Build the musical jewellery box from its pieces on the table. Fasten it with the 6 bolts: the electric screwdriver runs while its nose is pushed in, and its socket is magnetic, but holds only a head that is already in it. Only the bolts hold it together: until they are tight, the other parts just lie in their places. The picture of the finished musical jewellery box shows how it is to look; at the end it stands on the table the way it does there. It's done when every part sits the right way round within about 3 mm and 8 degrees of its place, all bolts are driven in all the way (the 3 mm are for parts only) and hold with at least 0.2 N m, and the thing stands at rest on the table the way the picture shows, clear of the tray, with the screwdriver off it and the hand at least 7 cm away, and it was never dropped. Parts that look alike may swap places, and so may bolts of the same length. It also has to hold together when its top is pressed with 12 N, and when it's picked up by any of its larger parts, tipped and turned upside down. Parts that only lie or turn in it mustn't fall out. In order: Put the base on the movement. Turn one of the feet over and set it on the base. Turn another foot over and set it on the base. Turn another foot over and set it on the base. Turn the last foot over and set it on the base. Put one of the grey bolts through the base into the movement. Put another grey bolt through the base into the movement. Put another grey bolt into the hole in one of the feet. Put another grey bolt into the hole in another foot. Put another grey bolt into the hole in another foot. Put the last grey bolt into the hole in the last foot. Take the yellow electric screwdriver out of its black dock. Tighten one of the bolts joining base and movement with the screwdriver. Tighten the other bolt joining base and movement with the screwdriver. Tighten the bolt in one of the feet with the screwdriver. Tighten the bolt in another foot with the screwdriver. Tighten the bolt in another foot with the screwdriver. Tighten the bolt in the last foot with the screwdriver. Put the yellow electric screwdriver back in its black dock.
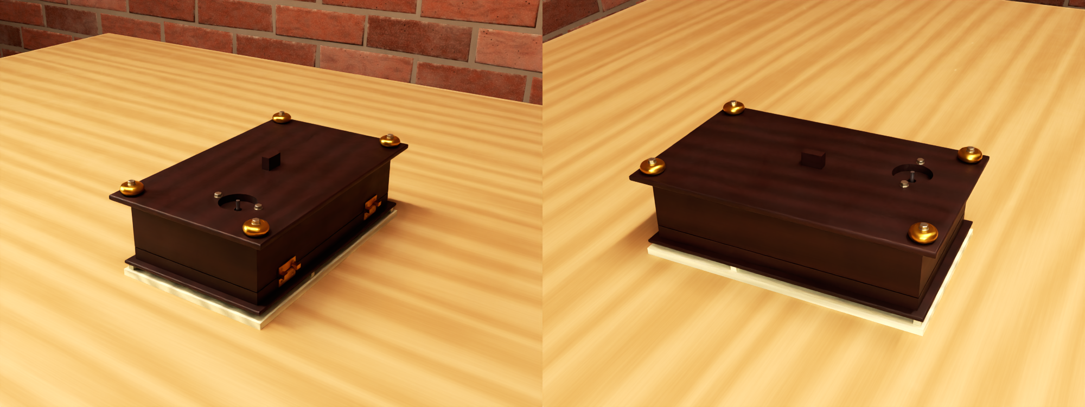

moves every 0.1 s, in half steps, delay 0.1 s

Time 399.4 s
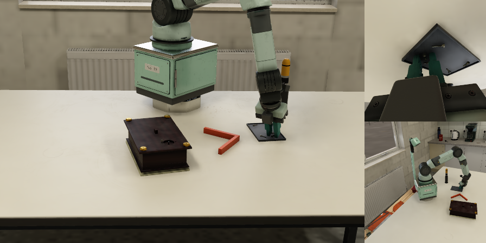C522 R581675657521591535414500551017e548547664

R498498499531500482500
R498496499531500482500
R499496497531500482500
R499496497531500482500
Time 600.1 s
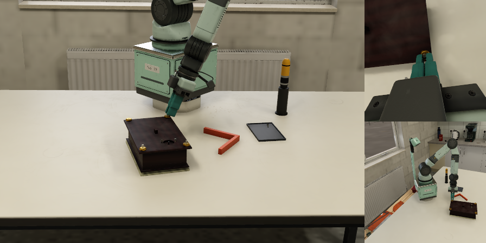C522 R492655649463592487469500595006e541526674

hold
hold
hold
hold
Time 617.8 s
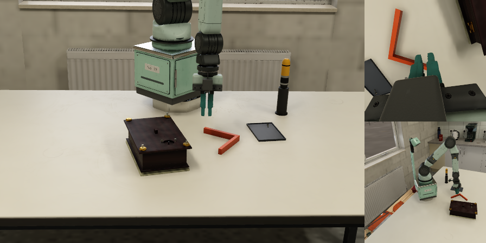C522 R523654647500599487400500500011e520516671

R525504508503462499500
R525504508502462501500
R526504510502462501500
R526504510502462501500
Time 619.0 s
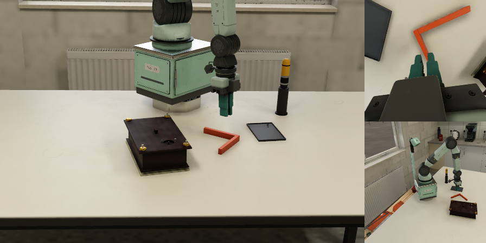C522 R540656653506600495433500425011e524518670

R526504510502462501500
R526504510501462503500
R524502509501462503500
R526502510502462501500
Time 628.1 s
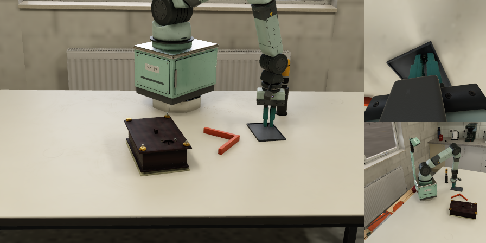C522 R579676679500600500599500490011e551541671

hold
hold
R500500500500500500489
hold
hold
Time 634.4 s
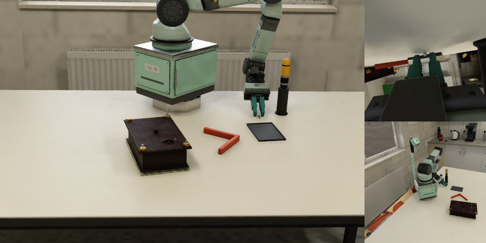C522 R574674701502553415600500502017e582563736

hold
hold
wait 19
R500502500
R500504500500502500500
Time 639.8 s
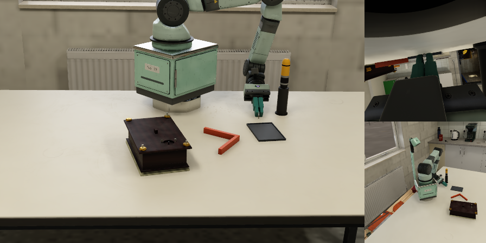C522 R574674701501550414600500501006e582565737

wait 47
R500490500
R501472498501502498500
R494464484504506500500
R481468456512516499500
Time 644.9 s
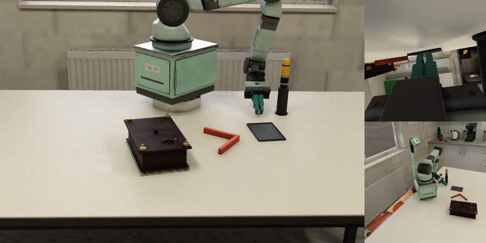C522 R574671701500551414600500500006e581562737

R467476429518524500500
R458482416521528499500e476444393
R455486414523530498500
R454486416524530496500
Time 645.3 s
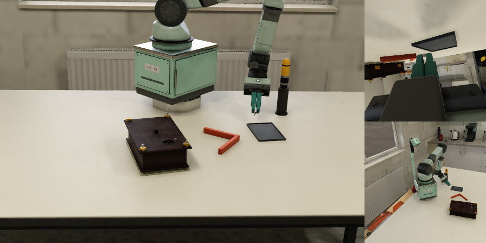C522 R567666686487561422599500483006e578551721

R455486427523530493500
R450486434522530491500
R444486440522532491500
R444484446522530491500
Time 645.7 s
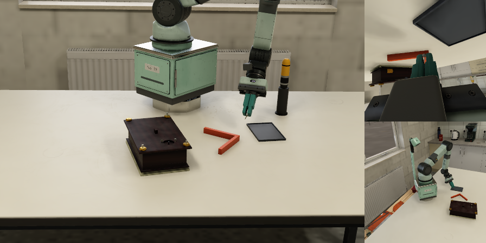C522 R558663672476573436593500464006e569539701

R440482449522530491500
R438484453521530488500
R436486454519532487500
R437486456518530484500
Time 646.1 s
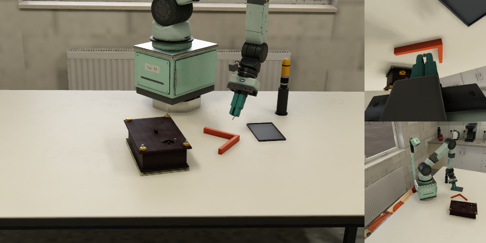C522 R544660660470585457582500442006e555530686

R438484459518530484500
R436482463517530484500
R435484465517530484500
R434486466515530483500
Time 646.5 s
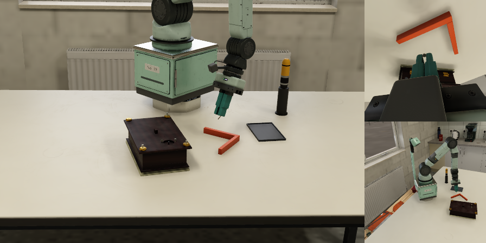C522 R533657653472592473569500428006e538522676

R434486466514530480500
R436488467514530480500
R433488468512530479500
R430486471510530478500
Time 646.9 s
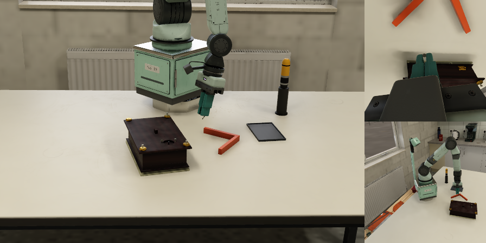C522 R518654645482598490549500413006e517518668

R428484475510530478500
R429484477510530478500
R426486478509530477500
R424486479505530476500
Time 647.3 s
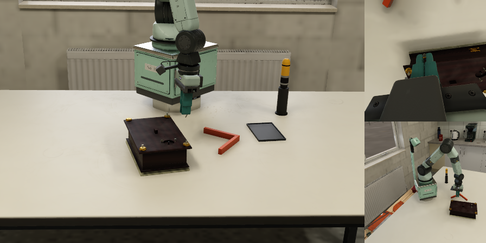C522 R505650640495600498531500405006e488516665

R423486485504530478500
R422484487504530478500
R417484493502532477500
R415486502500530476500
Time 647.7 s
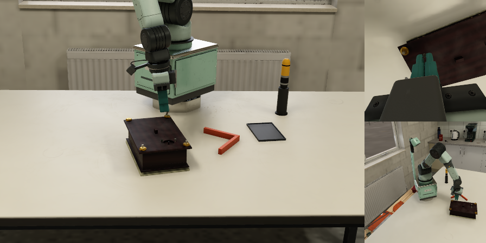C522 R486647636514599501507500400006e460519671

R409486510499530475500
R410486517498530477500
R410488517497530479500
R420494515496526480500
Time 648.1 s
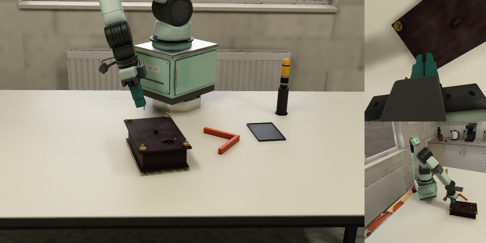C522 R467644638530595495485499401006e436523687

R439506511497520483500
R469520505
R491524500
R500514500
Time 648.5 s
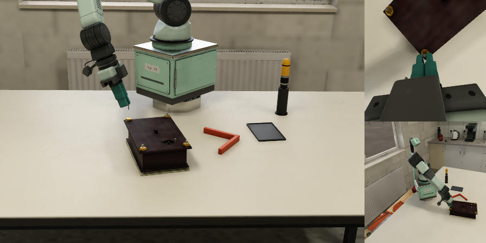C522 R457646640538592489474500404006e423530699

R500504500
hold
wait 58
R500504500
R500510500
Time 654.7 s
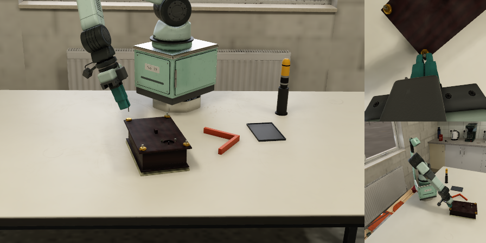C522 R457647640538592489474500404006e423531698

R499512502
R499512502
R500512500
R500512500
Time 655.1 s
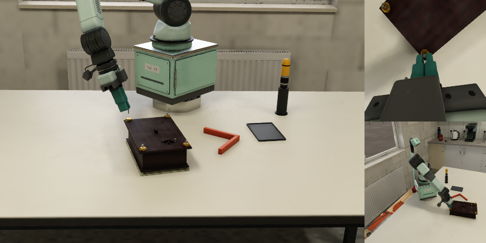C522 R457649640538592489474500403006e422532697

R500512500
R500512500
R500510500
hold
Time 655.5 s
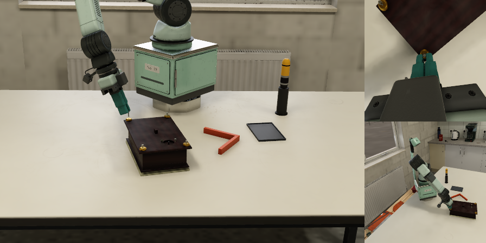C522 R457651640538592489474500404006e422534696

R500504500
hold
R500502500
R498502499
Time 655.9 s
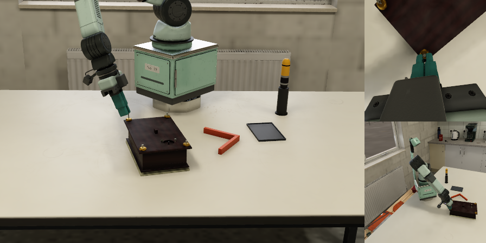C522 R457653640538592489474500404006e421534695

R500504500
hold
R500500500
hold
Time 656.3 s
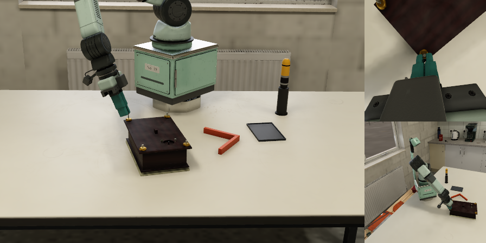C522 R457653640538592489474500404006e421535695

hold
hold
hold
hold
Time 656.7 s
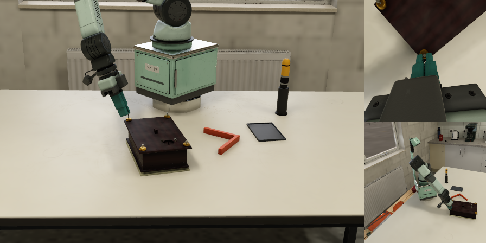C522 R457653640538592489474500404006e421534695

hold
hold
hold
hold
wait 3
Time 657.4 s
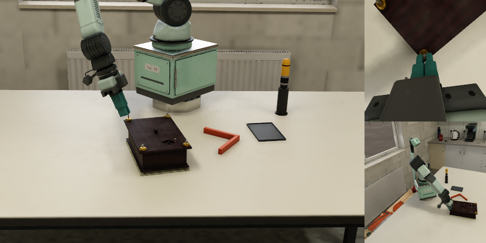C522 R457653640538592489474500404006e421534695

hold
hold
hold
hold
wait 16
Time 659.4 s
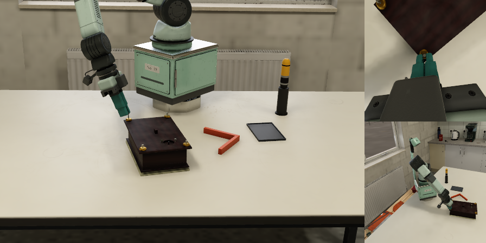C522 R457653640538592489474500404006e421534695

hold
R499502502
hold
R500504500
R502504501
R500500500
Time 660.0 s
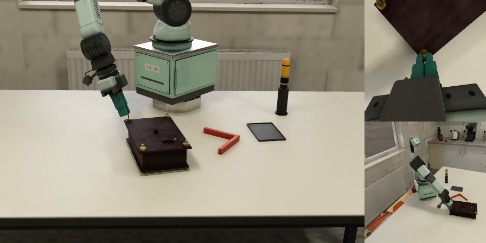C522 R457653640538592489474499404006e421535695

hold
hold
hold
hold
hold
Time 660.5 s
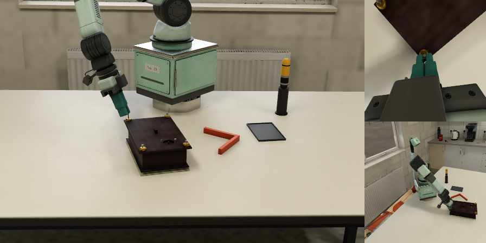C522 R457653640538592489474500404006e421534695

hold
hold
hold
hold
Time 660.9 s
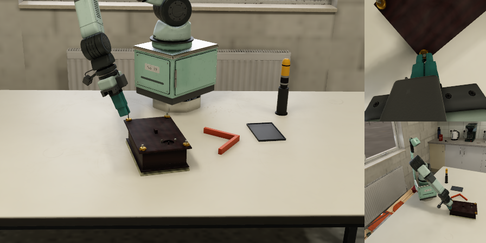C522 R457653640538592489474500404006e421534695

hold
hold
hold
hold
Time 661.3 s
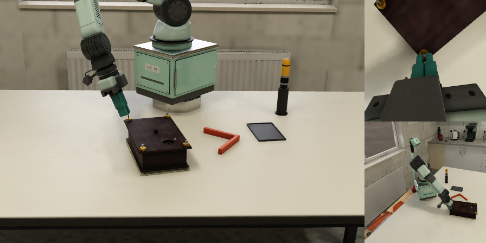C522 R457653640538592489474500404006e421534695

hold
hold
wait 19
R502498501
hold
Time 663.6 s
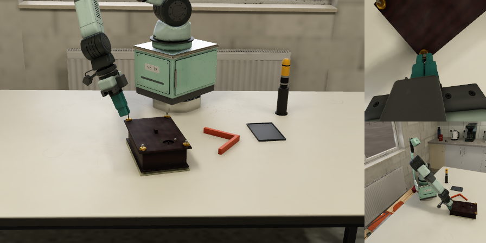C522 R457653640538592489474500404006e421534695

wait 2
R500502500
R500504500
R500504500
R500504500
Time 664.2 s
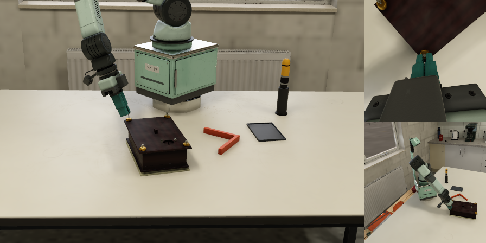C522 R457653640538592489474500404006e421534695

R500500500
hold
hold
hold
hold
